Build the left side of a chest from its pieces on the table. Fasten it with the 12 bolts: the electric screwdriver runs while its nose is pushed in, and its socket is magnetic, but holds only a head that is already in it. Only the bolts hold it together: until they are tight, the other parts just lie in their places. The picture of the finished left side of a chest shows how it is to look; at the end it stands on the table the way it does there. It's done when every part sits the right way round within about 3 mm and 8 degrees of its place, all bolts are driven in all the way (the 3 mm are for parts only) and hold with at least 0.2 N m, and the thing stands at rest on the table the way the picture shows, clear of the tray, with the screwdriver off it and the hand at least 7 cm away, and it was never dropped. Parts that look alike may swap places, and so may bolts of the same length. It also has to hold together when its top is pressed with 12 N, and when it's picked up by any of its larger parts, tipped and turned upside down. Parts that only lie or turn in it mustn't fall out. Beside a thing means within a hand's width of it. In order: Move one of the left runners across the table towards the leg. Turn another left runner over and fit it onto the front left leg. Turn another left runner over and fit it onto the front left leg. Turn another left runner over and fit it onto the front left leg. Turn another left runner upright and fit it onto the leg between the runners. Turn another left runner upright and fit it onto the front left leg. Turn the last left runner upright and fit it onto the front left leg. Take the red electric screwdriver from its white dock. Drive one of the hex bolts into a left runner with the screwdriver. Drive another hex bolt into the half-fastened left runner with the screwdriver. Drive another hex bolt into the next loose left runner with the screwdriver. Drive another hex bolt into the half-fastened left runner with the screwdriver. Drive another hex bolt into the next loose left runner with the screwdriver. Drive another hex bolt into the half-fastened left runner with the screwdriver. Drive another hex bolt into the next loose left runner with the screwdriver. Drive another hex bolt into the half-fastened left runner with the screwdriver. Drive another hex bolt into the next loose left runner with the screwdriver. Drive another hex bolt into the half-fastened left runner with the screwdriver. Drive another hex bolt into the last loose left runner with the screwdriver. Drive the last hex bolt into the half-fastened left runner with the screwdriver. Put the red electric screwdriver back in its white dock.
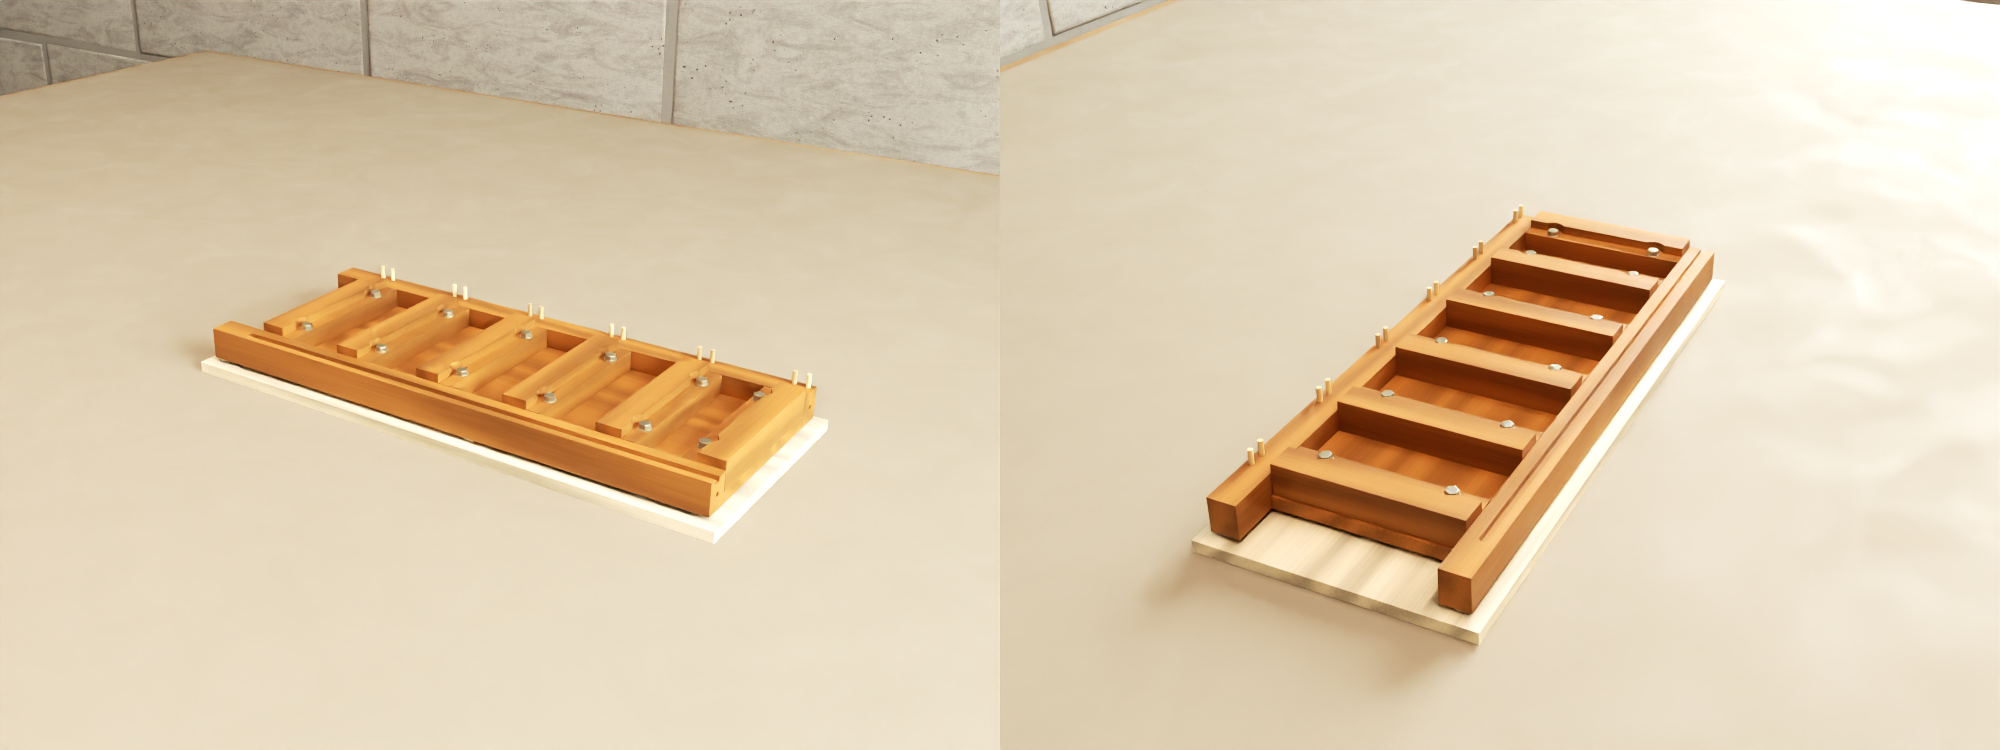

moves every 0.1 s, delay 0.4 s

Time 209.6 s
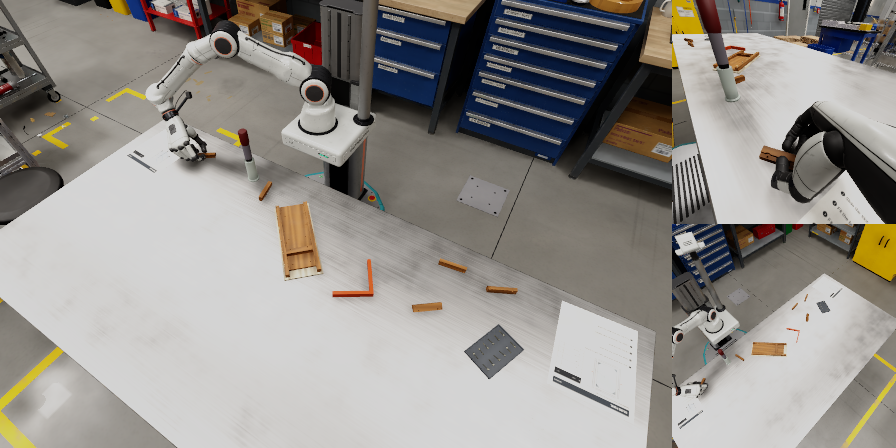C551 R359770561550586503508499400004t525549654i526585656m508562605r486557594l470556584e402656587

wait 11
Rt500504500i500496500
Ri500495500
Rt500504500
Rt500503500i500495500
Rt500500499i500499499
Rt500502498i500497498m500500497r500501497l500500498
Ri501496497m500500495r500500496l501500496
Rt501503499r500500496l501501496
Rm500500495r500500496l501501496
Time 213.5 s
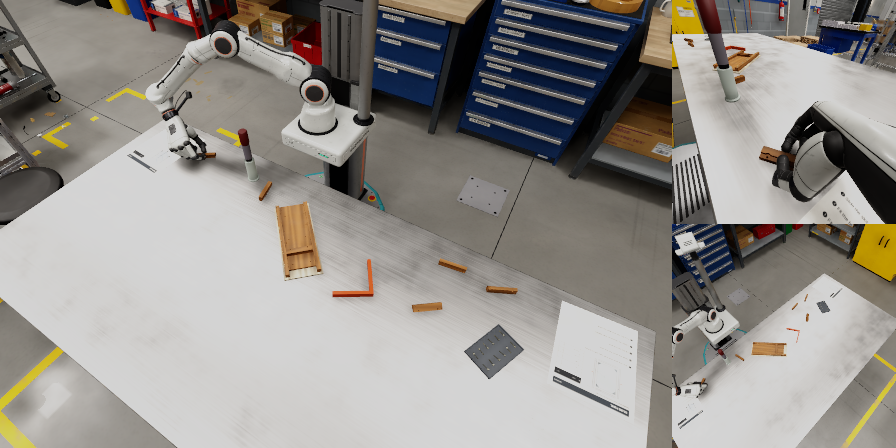C551 R359770561550586503508499400000t524552655i526581657m509563592r486560582l469559574e402656586

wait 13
R500497500
R498489498499501502500
R496481494499502504500
R496477487499504505500t501504498
R497478479498506505500
R499481474498507504500
R505485472498507502500
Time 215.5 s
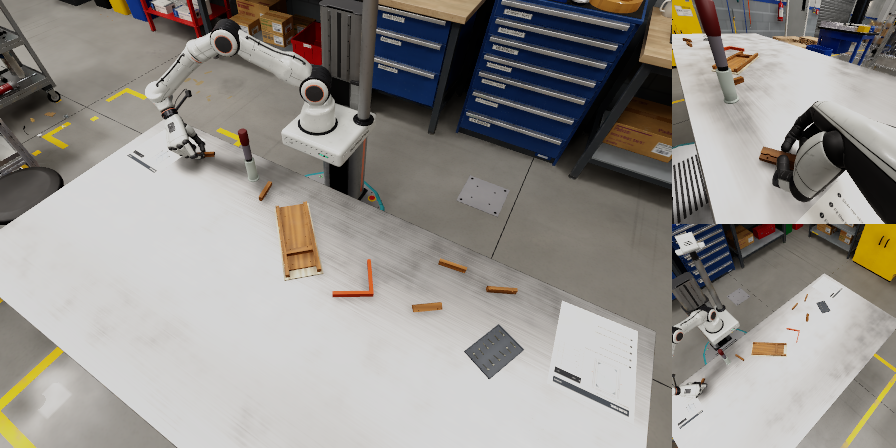C551 R358767561548587502507498400000t524551655i526581657m509563592r486560582l469559574e403655587

R516488470497506500500
R527489470498503499500
R536488471499499497500
R542488473499497496500
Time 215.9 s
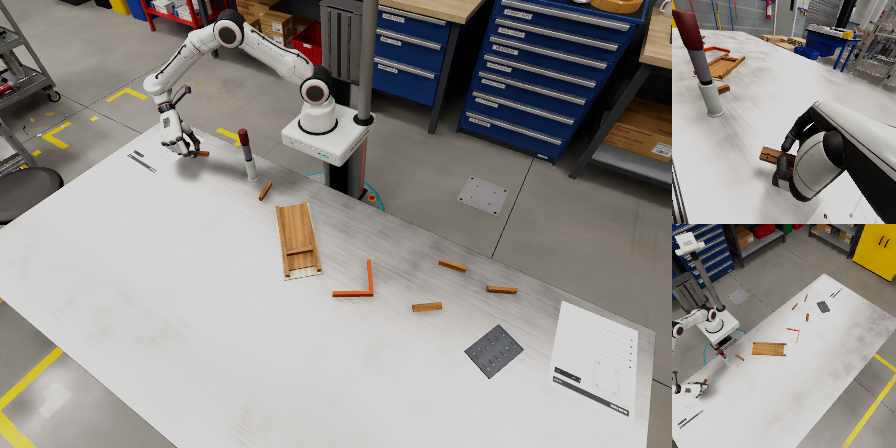C551 R356758551543590496498497400000t524551655i526581657m509563592r486560582l469559574e409646584

R544490474499496496500
R545491474499496496500
R544491472499496497500
R542490470499497498500
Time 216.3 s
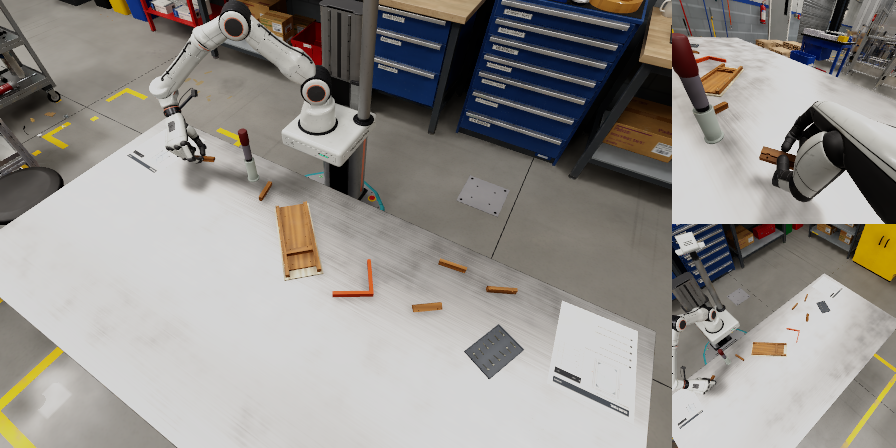C551 R369754537545589494496495400000t524551655i526581657m509563592r486560582l469559574e416637579

R539490468499498498500
R537491466
R536492465499499500500
R538494465
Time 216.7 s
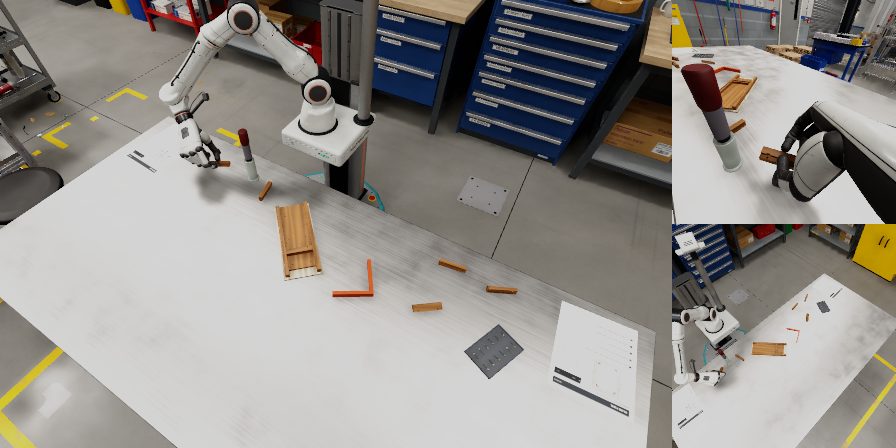C551 R390749523549587496502494400000t524551655i526581657m509563592r486560582l469559574e428628572

R539496466499499500500
R539498468499498500500
R541500468499498500500
R542502468499498500500
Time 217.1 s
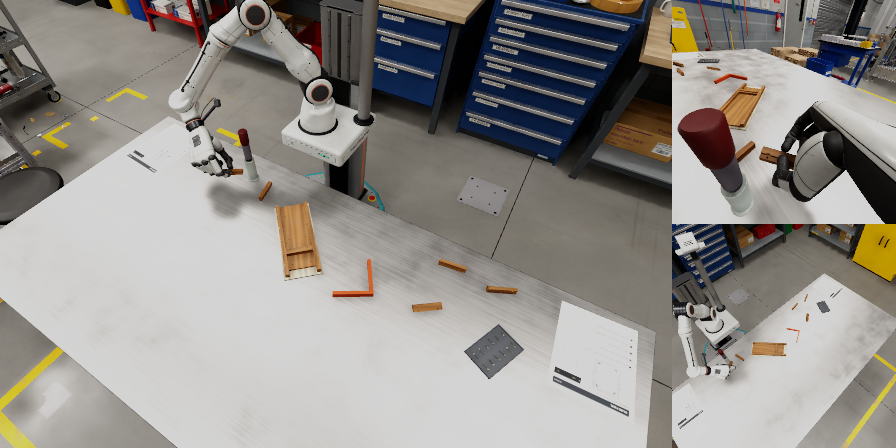C551 R404746509549587497504494400000t524551655i526581657m509563592r486560582l469559574e435624568

R542504468499497500500
R543504469500495500500
R545503472500493500500
R547502476499492500500
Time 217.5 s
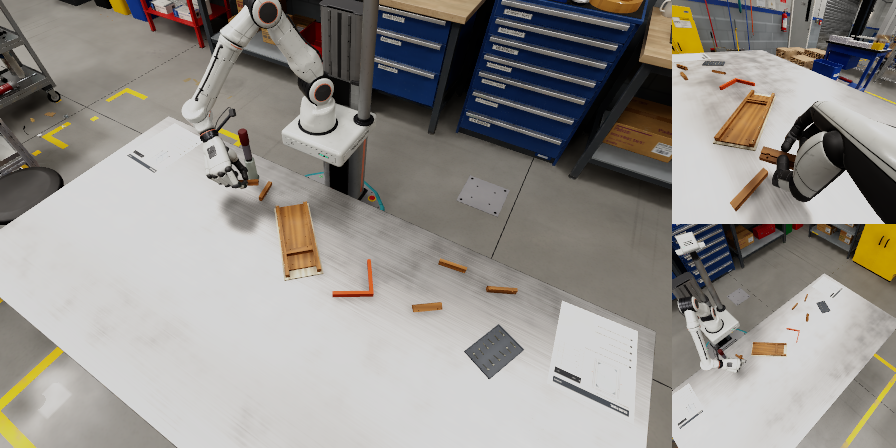C551 R421746495549587499508495400000t524552655i526581657m509563592r486560582l469559574e444620563

R548503478499491500500
R547504478499490500500
R546504478498490500500
R540503478498493500500
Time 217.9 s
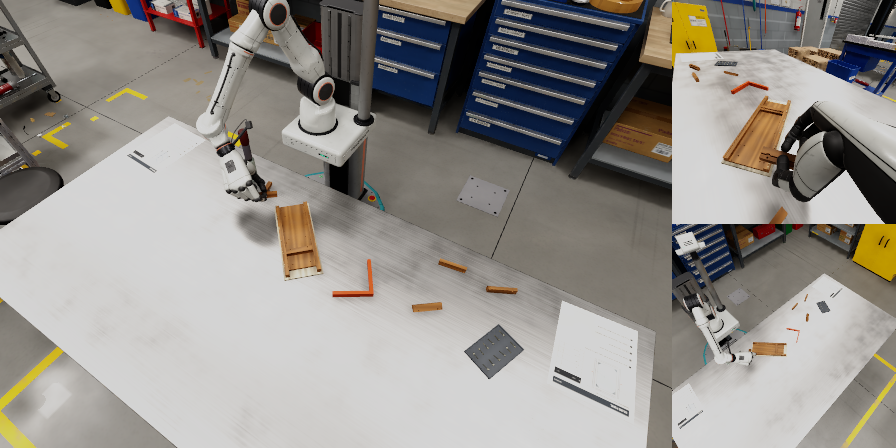C551 R440748482548587505517496402000t524552655i526581657m509563592r486560582l469559574e450619556

R527504477498498501500
R513507476498504501500
R502510479499508501500
R498512483500509501500
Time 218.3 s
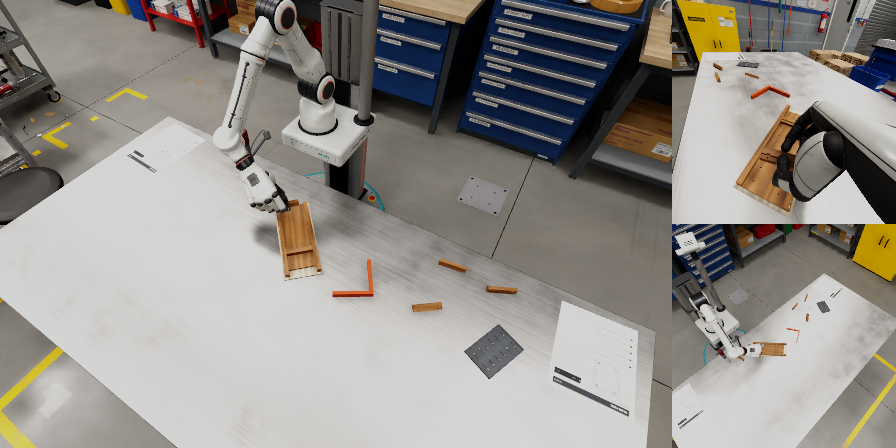C551 R460750472546588512532496405000t524552655i526581657m509563592r486560582l469559574e455620550

R499513490501507500500
R501513496501504500500
R501510500501502499500
R501506502
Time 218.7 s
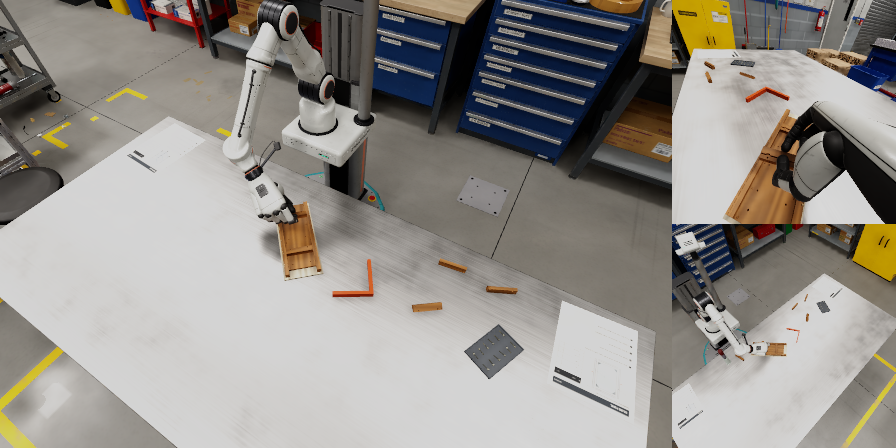C551 R465754462545589510527497404000t524552655i526581657m509563592r486560582l469559574e457621544

R500502501
hold
hold
hold
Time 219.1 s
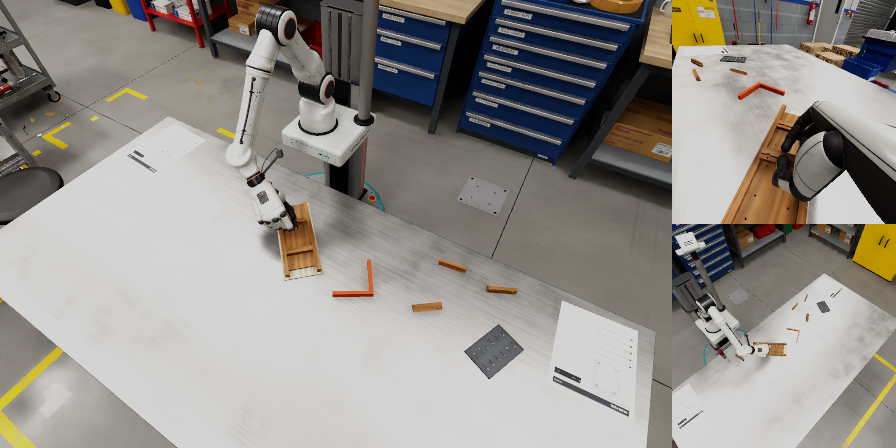C551 R466759460547588510522499402000t524552655i526581657m509563592r486560582l469559574e456624540

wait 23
Rt501504498
hold
hold
hold
hold
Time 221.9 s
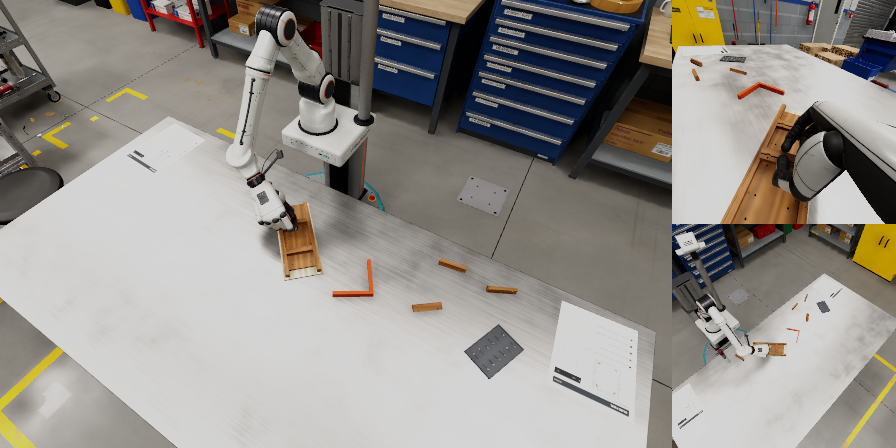C551 R466760460546588509521499402000t524552655i526581657m509563592r486560582l469559574e456624540

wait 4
R500501501
R499505501
R498507501501501500500
R499507501
R501505501500500501500
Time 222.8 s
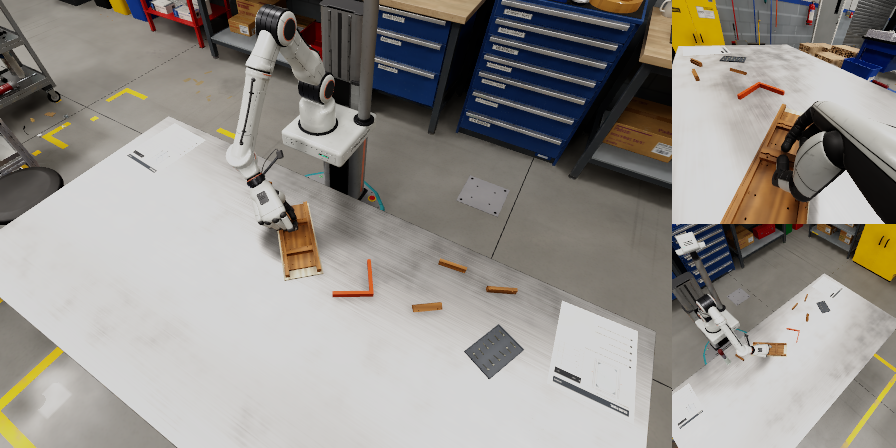C551 R466760460546588509521499402000t525552655i526581657m509563592r486560582l469559574e456624540

R502503501
R502501502500500500500
R501501502500500497500
R500502501500500496500
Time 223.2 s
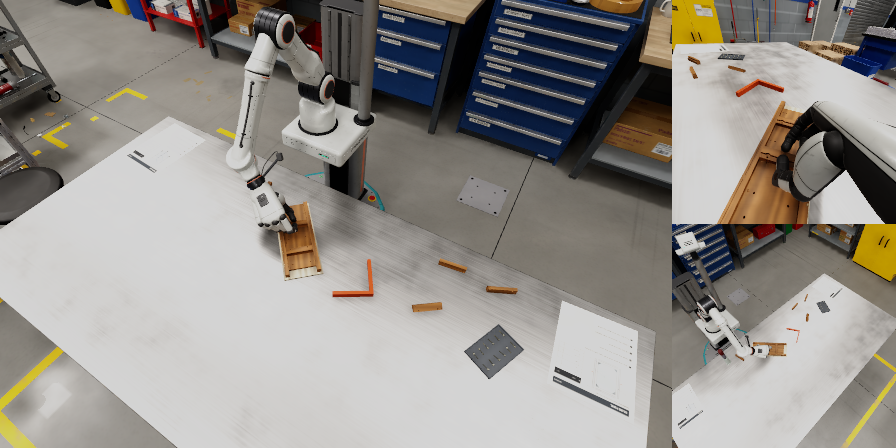C551 R465763460547588510521500402000t525552655i526581657m509563592r486560582l469559574e455626538

R499503501501500497500
R500503501
R500503501500500499500
R500503501
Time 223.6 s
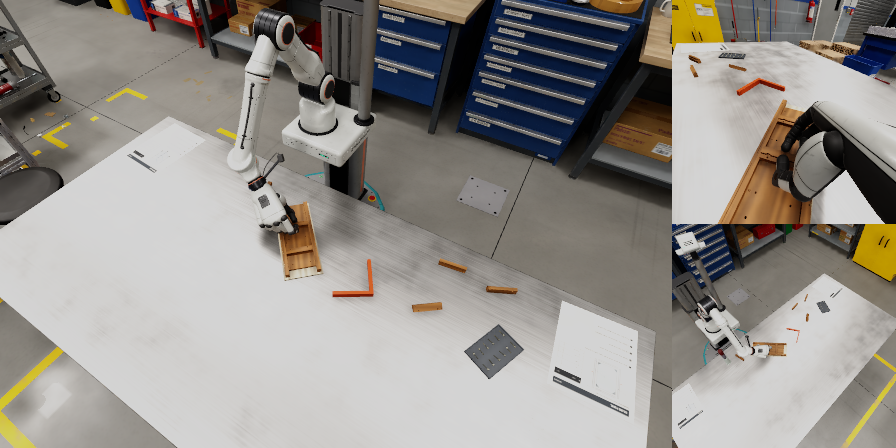C551 R466764461547587510521500402000t525552654i526581657m509563592r486560582l469559574e454626537

hold
Rt501503499
hold
hold
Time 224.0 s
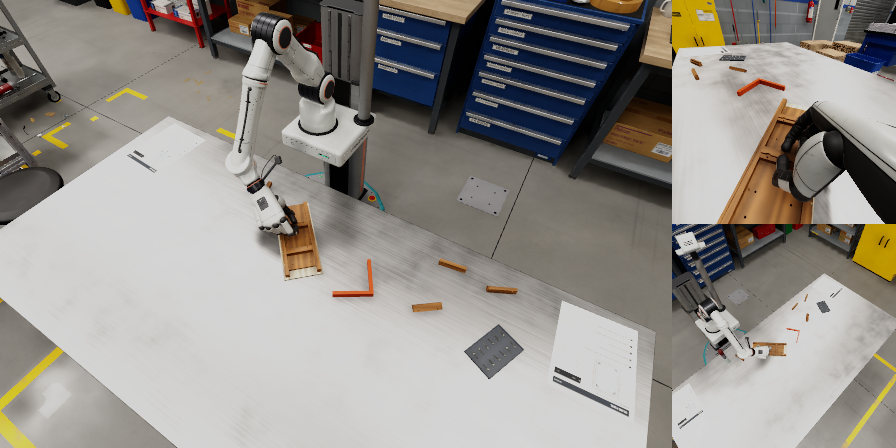C551 R466765461550586511521500402000t525552654i526581657m509563592r486560582l469559574e453628536

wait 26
Rt500502499i500498499
R500499501t500501500i500499500
Rt500499500i500501500
Rt500498500i500502500
Rt500497500i500503500
Rt500499500m500499504r500499503l500499502
hold
Rl500499502
Rr500500501l500500502
Rl500500501
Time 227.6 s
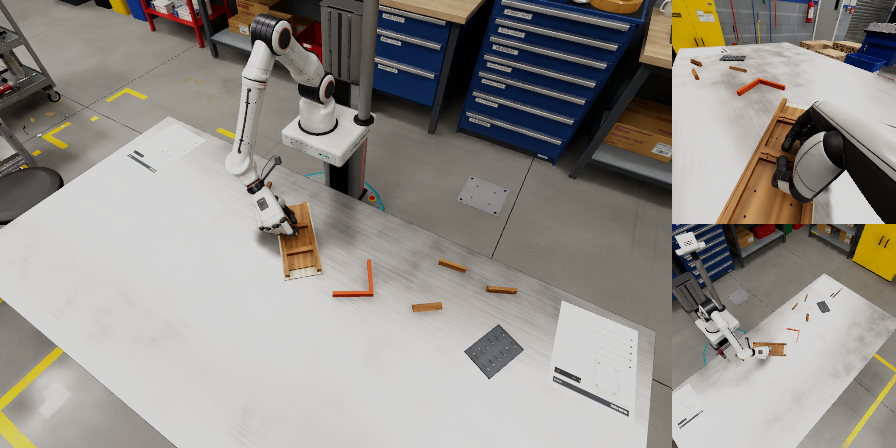C551 R466766461550586511521500402003t525549655i526583657m509563592r486560582l470559574e452629535

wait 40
R500498500
R500491501
R501482501m500500504r500499504l500499503
R501469502m500500506r500498506l500498505
R500458501m500500507r500499507l500498506
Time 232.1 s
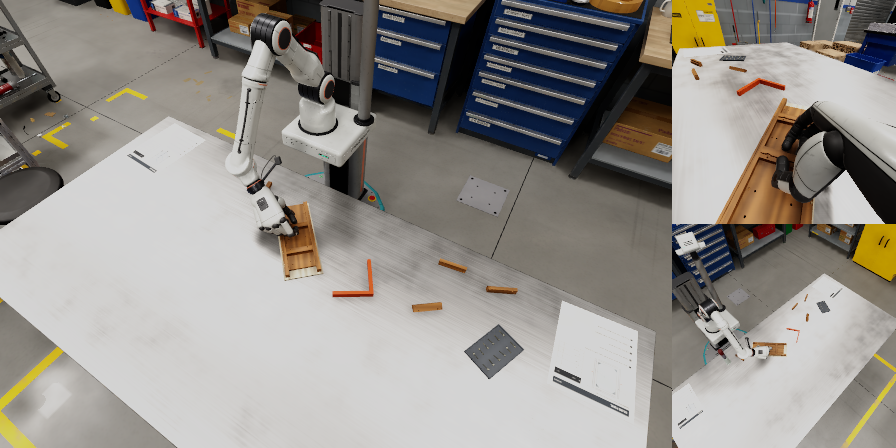C551 R466766461550586511521500402002t525550655i526584657m509562596r486559585l470558577e452629535

R499451501m500500503
R499449501m500500503r500500503l501500503
R499448501m500500503
R499448501
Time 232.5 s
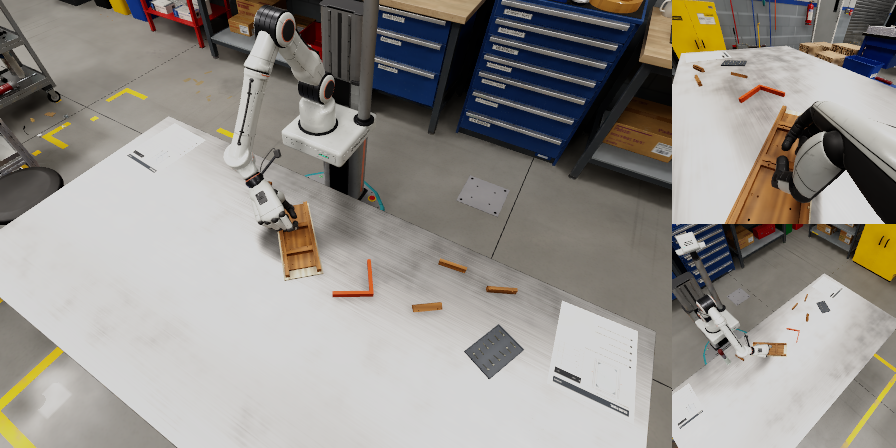C551 R466753461550586510521499402002t525550655i526584657m509562601r486557590l470556582e457622543

R500448500
R501448500
R501450501
R501449501
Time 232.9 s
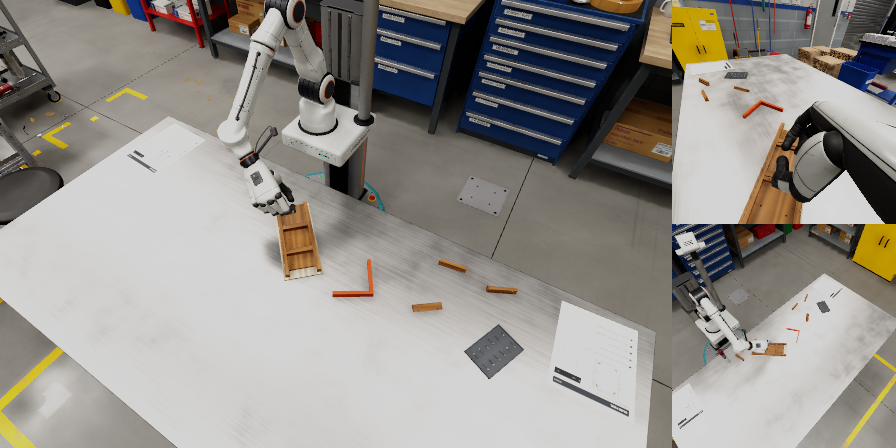C551 R466734461550586510521499402002t525550655i526584657m509561605r486557593l470556584e462617552

R501448501i499500500
R500449500
R500454500
R500461501
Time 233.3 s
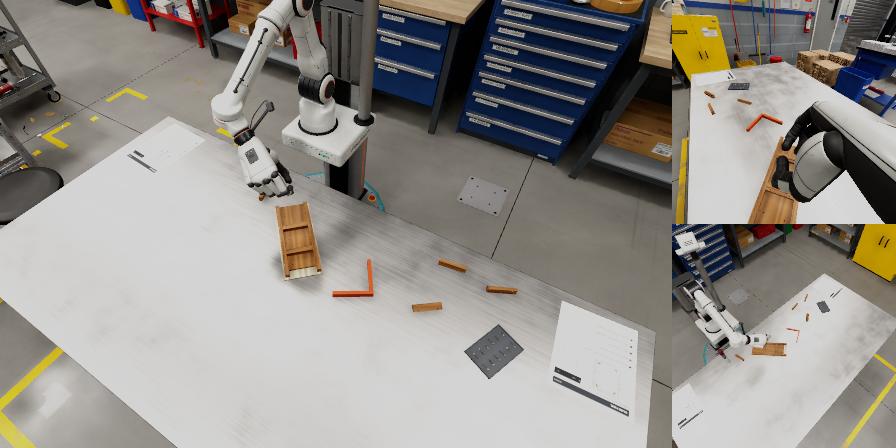C551 R466712461550586510521500402002t525550655i526584657m509561605r486557593l470556584e469612563

R500471501
R500479500
R500487499
R500492500
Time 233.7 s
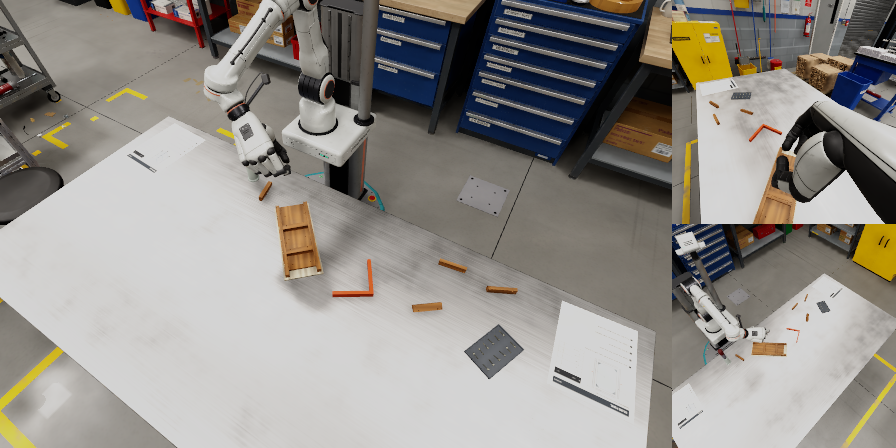C551 R466691461550586510521500402002t525550655i525584657m509561605r486557593l470556584e473611570

R500496501
R500498501
hold
hold
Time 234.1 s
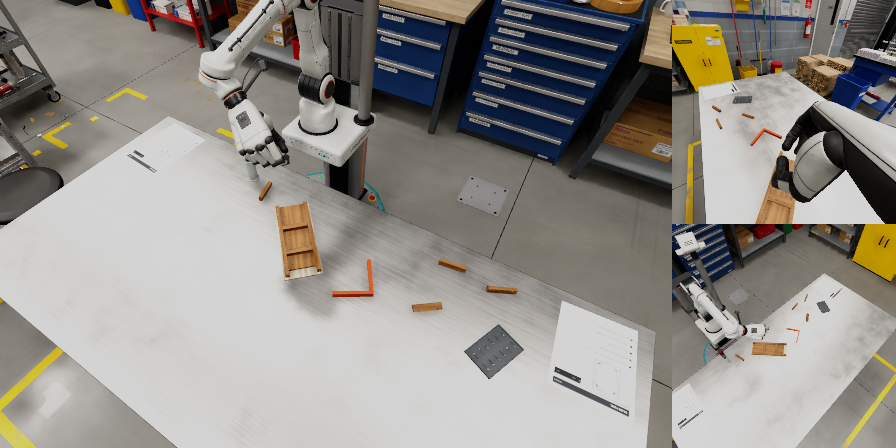C551 R466682460550586511521500402002t525550655i525584657m509561605r486557593l470556584e474610571

hold
R500499501 B500501500
B500507500
B500517500
B500527500
B500535500
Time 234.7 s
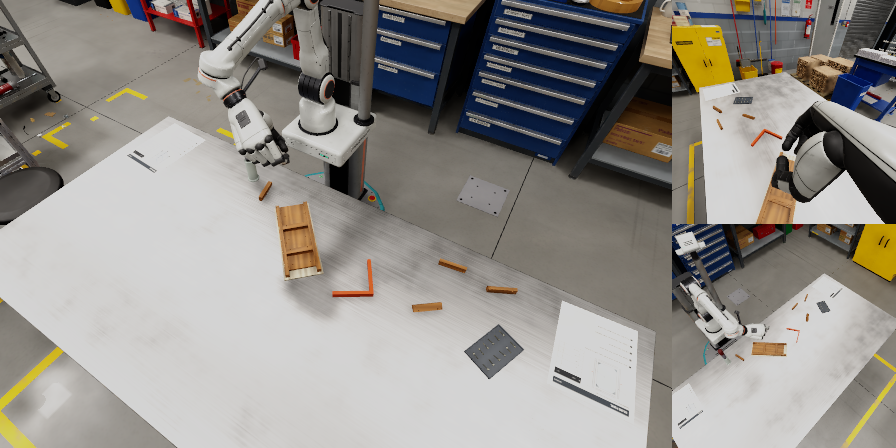C551 R466682460550586511521500402002t525550655i525584657m509561605r486557593l470556584e474610571

B501543500
B501550500
B500557500
B500561501
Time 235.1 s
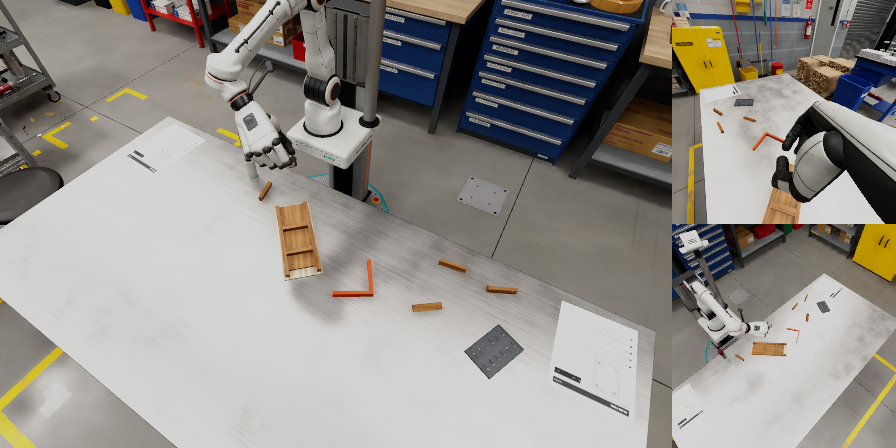C551 R474682456551586510521500402002t525550655i525584657m509561605r486557593l470556584e480610568

B501565501
B501567500
B501567500
B501566500
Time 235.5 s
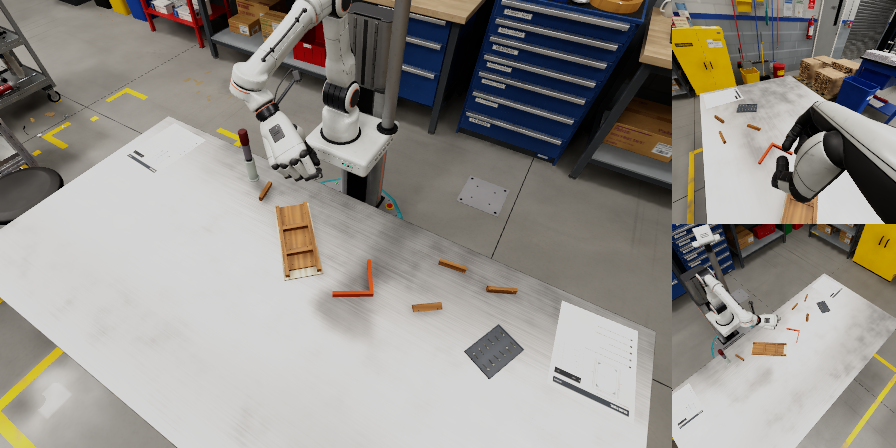C551 R494682444551586511521500402002t525550655i525584657m509561605r486557593l470556584e498610556

B500565500
B500560501
B501556501
B501549500
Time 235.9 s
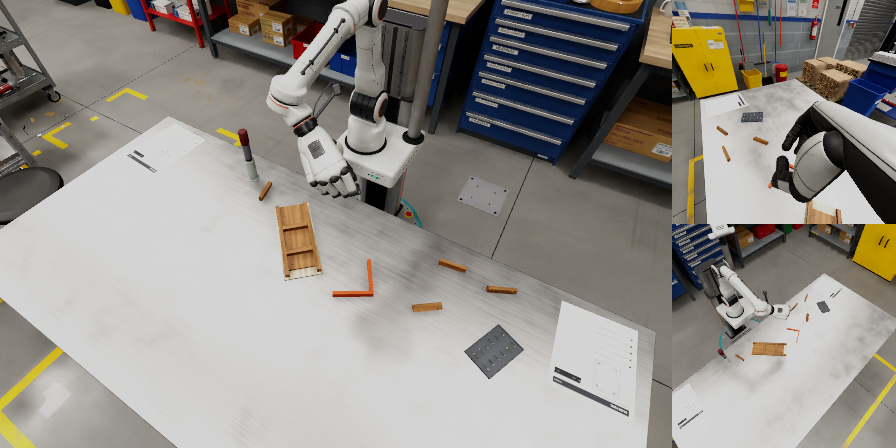C551 R519682429550586511521500402002t525550655i525584657m509561605r486557593l470556584e523610541

B500542500
B500534500
B500525500
B500514500
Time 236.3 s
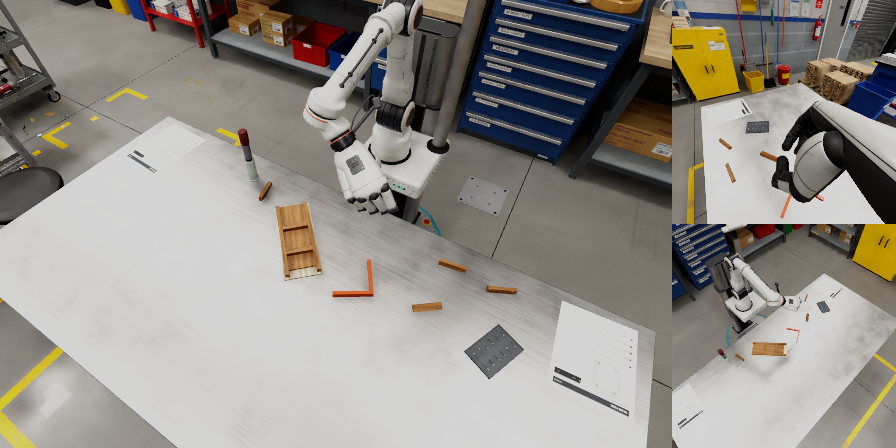C551 R542682415550586511521500402002t525550655i525584657m509561605r486557593l470556584e546610528

B500505500
hold
hold
hold
